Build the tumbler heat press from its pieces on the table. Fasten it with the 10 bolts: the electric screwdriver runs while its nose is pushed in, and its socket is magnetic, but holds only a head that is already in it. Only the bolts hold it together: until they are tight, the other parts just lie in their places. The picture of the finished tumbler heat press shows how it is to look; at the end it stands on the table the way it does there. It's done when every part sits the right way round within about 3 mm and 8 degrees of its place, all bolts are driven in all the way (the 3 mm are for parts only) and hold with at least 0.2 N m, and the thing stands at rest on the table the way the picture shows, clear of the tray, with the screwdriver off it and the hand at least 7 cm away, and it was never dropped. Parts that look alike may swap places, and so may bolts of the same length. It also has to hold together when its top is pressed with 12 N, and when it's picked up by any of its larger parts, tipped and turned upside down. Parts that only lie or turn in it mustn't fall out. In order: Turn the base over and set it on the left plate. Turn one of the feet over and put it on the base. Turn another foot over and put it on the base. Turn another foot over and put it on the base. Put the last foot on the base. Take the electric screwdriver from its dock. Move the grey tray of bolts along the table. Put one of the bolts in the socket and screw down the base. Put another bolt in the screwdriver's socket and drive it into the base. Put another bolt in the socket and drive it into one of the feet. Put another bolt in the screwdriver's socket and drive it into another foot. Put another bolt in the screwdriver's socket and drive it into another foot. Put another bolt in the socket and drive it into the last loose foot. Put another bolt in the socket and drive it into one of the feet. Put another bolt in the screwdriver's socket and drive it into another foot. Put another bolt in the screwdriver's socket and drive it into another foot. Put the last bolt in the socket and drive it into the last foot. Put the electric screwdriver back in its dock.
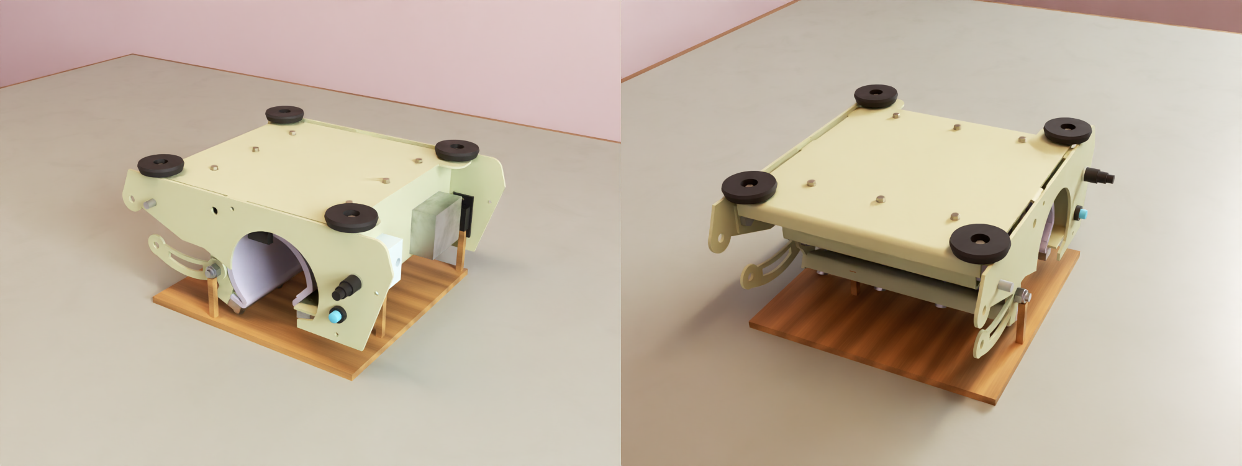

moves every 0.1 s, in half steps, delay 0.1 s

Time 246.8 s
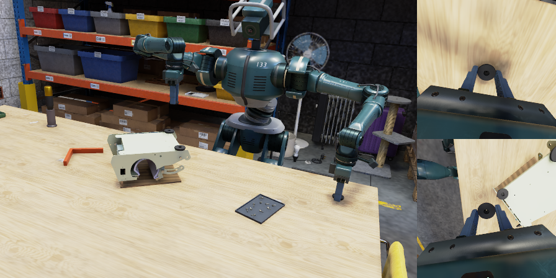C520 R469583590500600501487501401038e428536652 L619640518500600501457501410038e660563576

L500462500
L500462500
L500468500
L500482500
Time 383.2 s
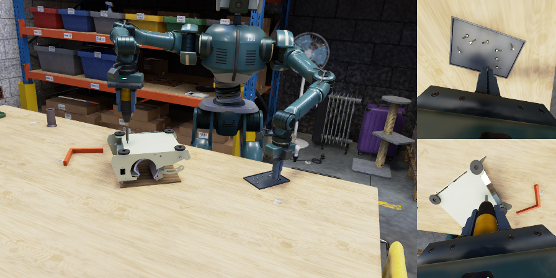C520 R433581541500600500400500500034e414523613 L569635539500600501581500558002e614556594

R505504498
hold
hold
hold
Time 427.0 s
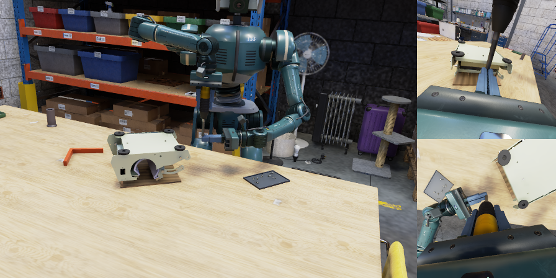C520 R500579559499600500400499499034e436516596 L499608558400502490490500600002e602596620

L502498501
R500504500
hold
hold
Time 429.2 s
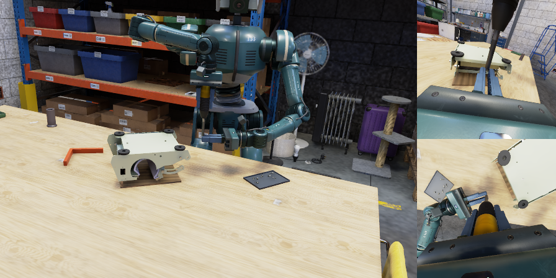C520 R500579559500600500400500499034e436516597 L499608558400502491491499600007e602597620

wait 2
R499500502
R499496502
R499488502
R499480502
R497470501 L504502502
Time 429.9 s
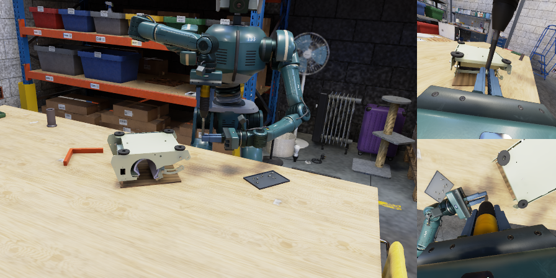C520 R500577559499600500400499499034e435515597 L499608558400502491491499600007e602596620

R487468502 L511502501501500494500
R469472506 L526504503501500482500
R448484513e459492530 L546510502501500469500
R424494518 L569518499503500456500
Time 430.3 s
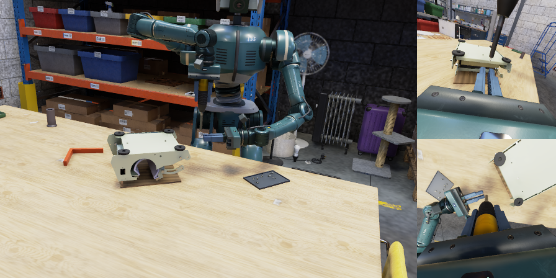C520 R495572560500600500400500499034e430513601 L503608559401510491491500600007e610592617

R411502522 L585528494505502446500
R401506523 L596538486504502438500
R402508522 L604546481503502436500
R411512522 L609550480504502434500
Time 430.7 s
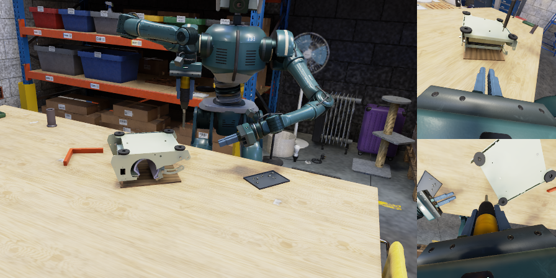C520 R476573564500600500400500499034e416517613 L521615557413549492492501600007e626573609

R428516520 L609550480504502434500
R449522513 L610548478504502434500e508432468
R469524506e485508519 L609546480504504434500
R486520501 L611544481505504432500
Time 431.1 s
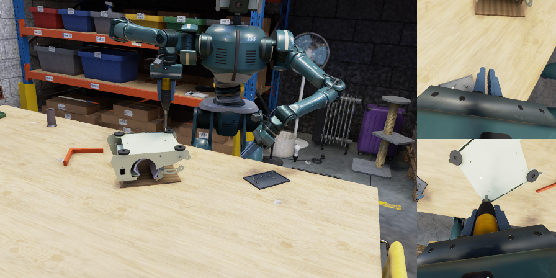C520 R463576568500600500400500500034e409520620 L541624553441580495493501600007e629562604

R497512501 L605540482506504435500
L597534485505504441500
L582526488503502452500
R501496498 L555518491502502467500
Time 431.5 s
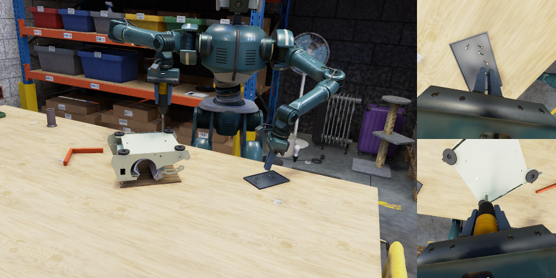C520 R461580568500600500400500499034e409521621 L566633549487599499497500600007e624553598

L531512494502502480500
L512506500501502489500
hold
L497500501500500500500
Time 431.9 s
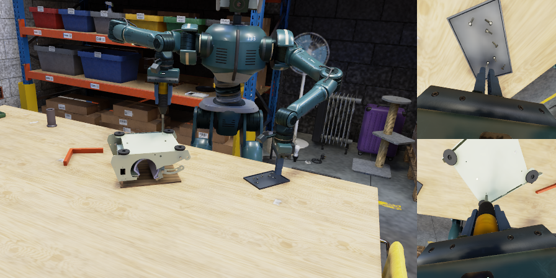C520 R461580568500600500400500499034e409521621 L572635548500600500498500600007e622553596

hold
hold
L500500500
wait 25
R500502496 L500506500500504500500
R502504492 L498514499500506500500
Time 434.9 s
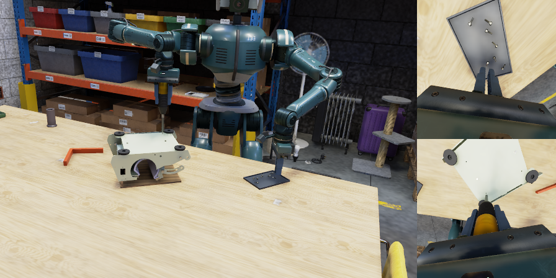C520 R461580568500600500400500499034e409521621 L572635548500600501498499600007e622553596

R501506494 L498520499500506500500
R500504496 L498520499500504500500
R498504499 L498516499
R500504500 L497512501
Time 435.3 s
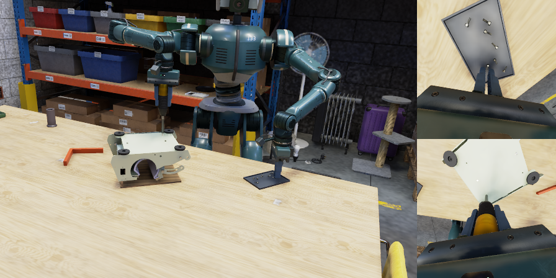C520 R461581566500600500400500499034e409521620 L572639548500600501501499600007e621555596

R501502498
R501500498 L502502501500500500493
R501500498 L502500501
hold
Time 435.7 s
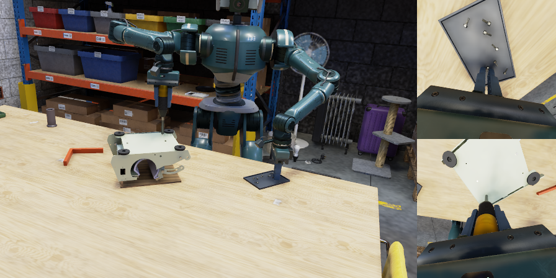C520 R461582566500600500400500500034e409521620 L572640548500600500502500600002e620556596

R501498498
hold
hold
L500498500
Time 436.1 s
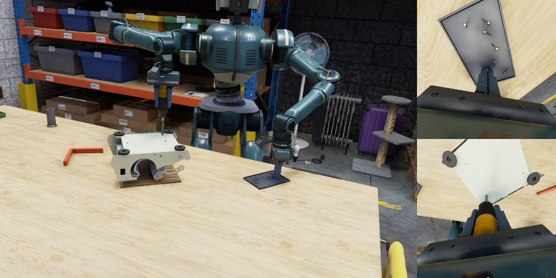C520 R461582566499600501400499500034e410521619 L572640548500600501502499600002e620556596

L500490500
L498480499
L500476500
L500478500
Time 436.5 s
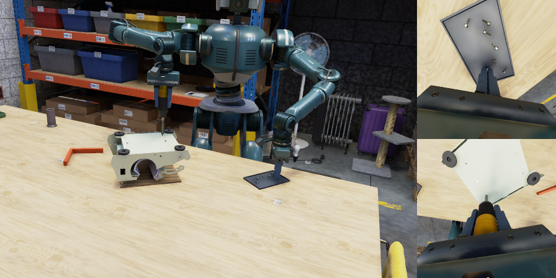C520 R461582566499600501400499499034e410521619 L571638548500600501502499600002e621555596

L500486500
hold
L500500500
hold
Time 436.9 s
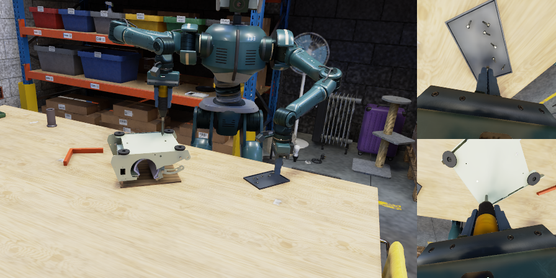C520 R461582566499600501400499499034e410521619 L572635548500600501501499600002e622553596

hold
hold
hold
hold
hold
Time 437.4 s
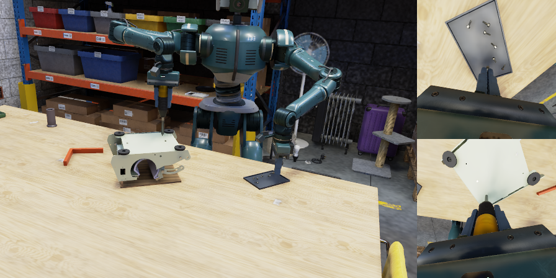C520 R461582566499600500400499499034e410521619 L571635548500600501501499600002e622553596

hold
hold
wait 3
L497498501499500502500
R500500500 L486496501500500509500
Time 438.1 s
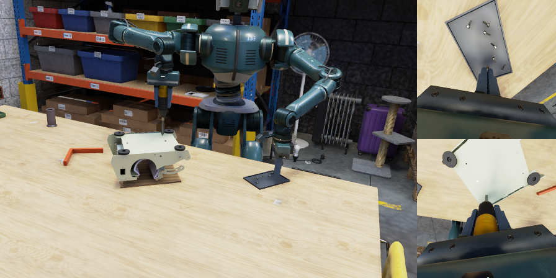C520 R461582566499600500400499499034e409521619 L571635548500600500502500600002e622553596

R500502500 L469490506499498518500
R499508502 L444482511498498533500
R499512502 L423474513496496545500
R500514500 L405464516496496557500
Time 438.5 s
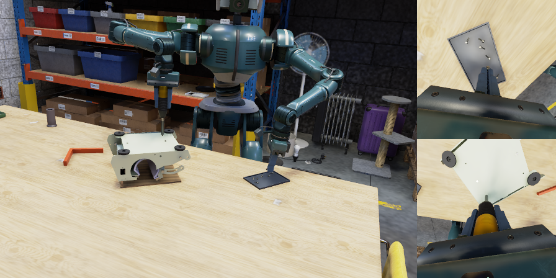C520 R461583566499600500400499499034e409522619 L563632549483598499500501600002e624554598

R500514500 L391456520497494564500
L388454521497494569500
L388452521497496569500
R500510500 L390452522497496569500
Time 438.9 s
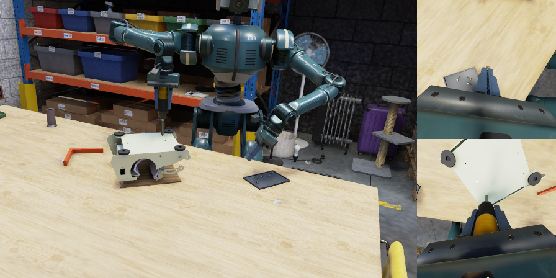C520 R461584566499600500400499499034e409522619 L540623554441580495495503600002e628561603

L390450522498496567500
L395452522499496565500
L401454519499498561500
R500512500 L407464511500498550500
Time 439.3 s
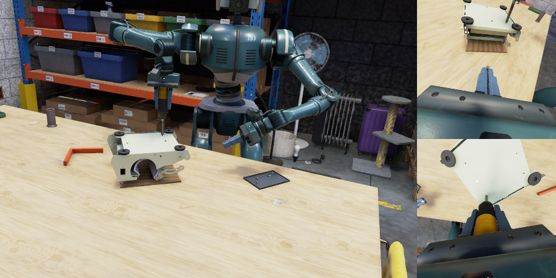C520 R461584566499600500400499499034e409522619 L515612559408539492492501600002e622579611

L418474503501498535500
L436486500501498519500
L455496498500500509500
L474500497
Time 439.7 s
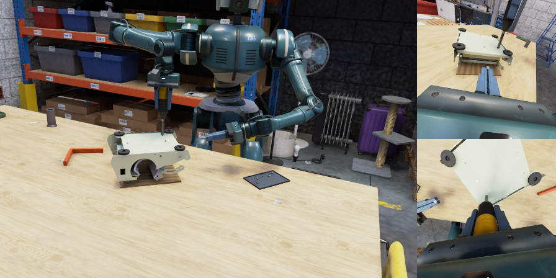C520 R461584566499600500400499499034e409522619 L502608559403523491491499600002e612587613

L488502498500500500500
hold
hold
hold
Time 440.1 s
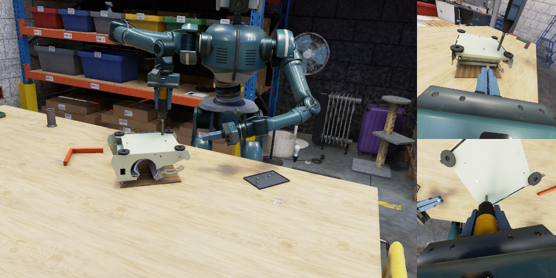C520 R461584566499600500400499499034e409522619 L499608559403522491491499600002e609587612

hold
hold
R501512498
hold
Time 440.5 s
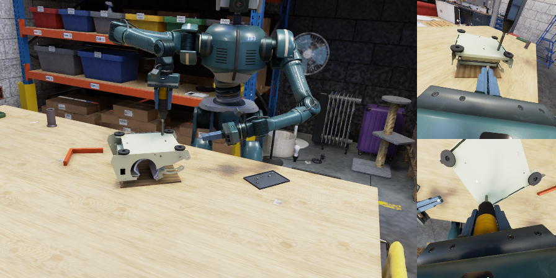C520 R461584566499600500400499499034e410522619 L499608559403522491491499600002e609587612

hold
hold
hold
R500510500
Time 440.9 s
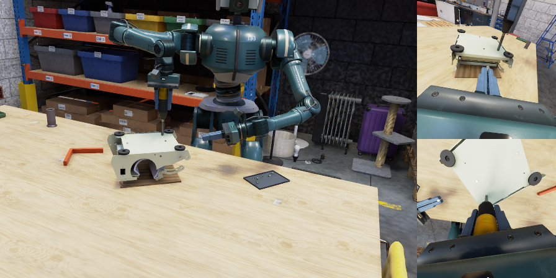C520 R461584566499600501400499499034e410522619 L499608559403522491491499600002e609587612

hold
hold
hold
R500512500
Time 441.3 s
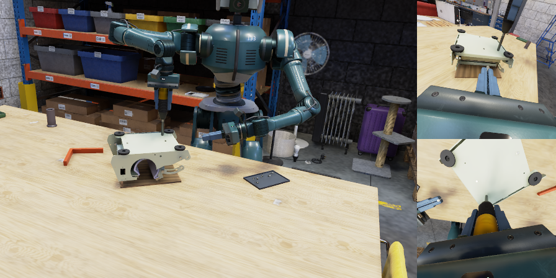C520 R461584566499600500400499499034e410522619 L499608559403522491491499600002e609587612

hold
hold
hold
hold
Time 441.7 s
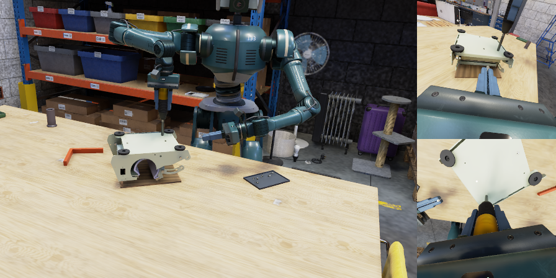C520 R461584566499600500400499499034e410522619 L500608559403522491491499600002e609587612

hold
hold
hold
hold
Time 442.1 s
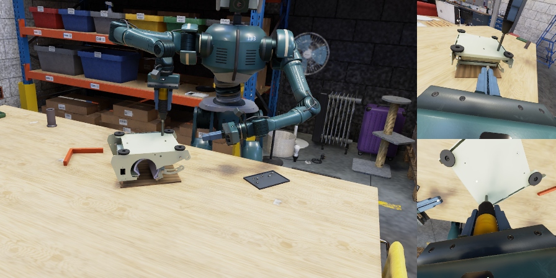C520 R461585566499600500400499499034e410522619 L500608559403522491491499600002e609587612

hold
hold
hold
hold
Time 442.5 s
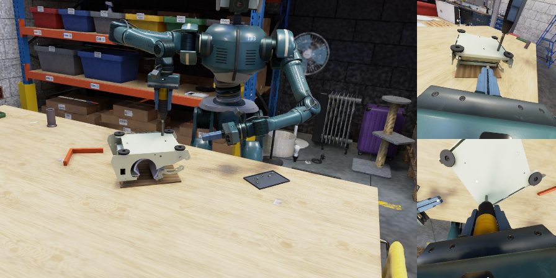C520 R461585566499600500400499499034e410522619 L499608559403522491491499600002e609587612

R500510500
hold
hold
hold
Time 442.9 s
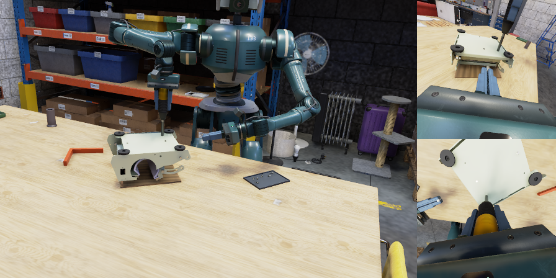C520 R461585566499600500400499499034e409522619 L499608559403522491491499600002e609587612

hold
R500504500
R500498500
R503486499
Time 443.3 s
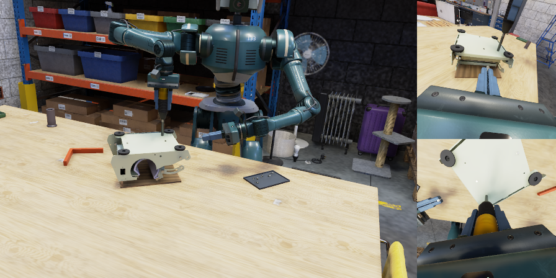C520 R461584566499600500400499499034e409522619 L499608559403522491491499600002e609587612

R505476498
R519462499
R532462499
R553470495e529476468
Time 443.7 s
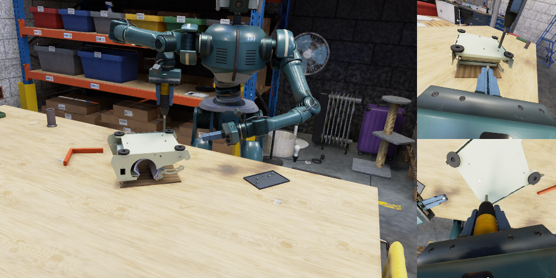C520 R464579566500600500400500500034e410521619 L499608559403522491491499600002e609587612

R573480487
R589484487
R599488490
R598490492e565480447
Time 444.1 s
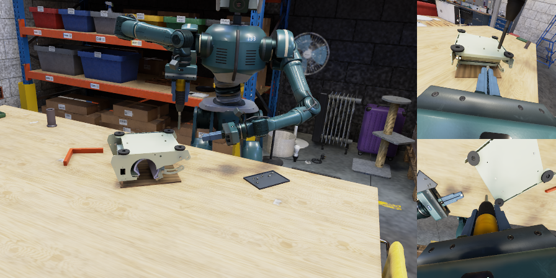C520 R482575563499600500400499499034e422516607 L499608559403522491491499600002e609587612

R591492492
R570496493
R549502493
R528504495
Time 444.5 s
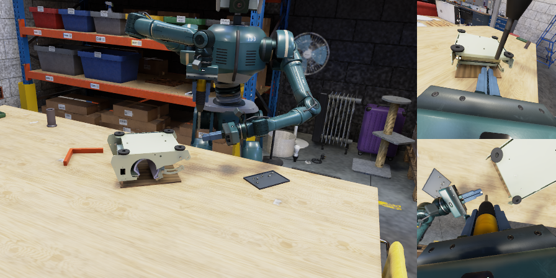C520 R498574562499600500400499499034e433513599 L500608559403522491491499600002e610588612

R513504498
R504502500
hold
hold
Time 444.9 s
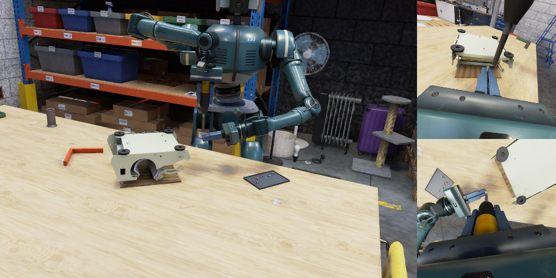C520 R500575562500600500400500499034e435514598 L499608559403522491491499600002e610588612

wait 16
R500502496
R499504490
R500510488
R500512488
